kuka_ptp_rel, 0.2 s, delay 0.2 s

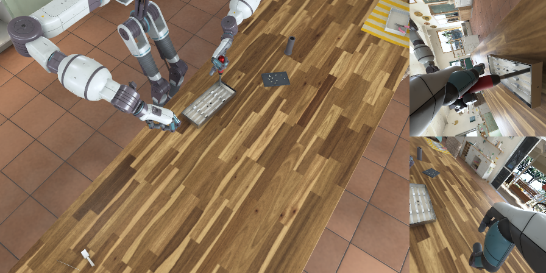R joints 70 96 -65 104 109 -44 -30, 558 -581 284, 0 0 -100, 86 51 0, 17, tips 25 32 133, 26 85 135, 9 55 93. L joints 90 43 -112 123 -34 -20 25, 559 -82 173, 82 -42 -39, 45 89 -1, 0, tips 83 -118 98, 32 -40 85, 7 -40 74. Torso joints 522. Base. Camera 1125 -1093 1469, -30 42 -86, 82 58 0

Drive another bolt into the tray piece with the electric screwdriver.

L: PTP_REL {A1 -0.03, A2 -0.05, A3 0.04, A4 -0.07, A5 0.01, A6 0.02, A7 -0.01}
